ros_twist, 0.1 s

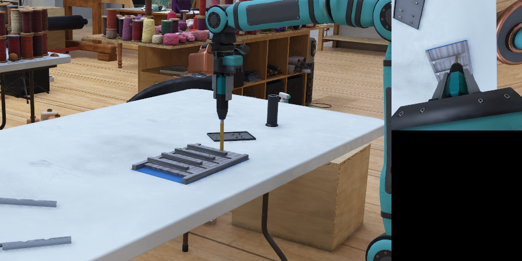R 654 -86 198, -3 1 -100, -100 6 3, 34. Base. Camera -322 1526 572, 54 -81 -25, -83 -56 2

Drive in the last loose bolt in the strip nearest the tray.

twist: {linear: {x: 0.003, y: 0.003, z: -0.003}, angular: {x: 0.00, y: 0.00, z: 0.00}}
gripper: {position: 0.023}
cmd_vel: {linear: {x: 0.000, y: 0.000}, angular: {z: 0.00}}
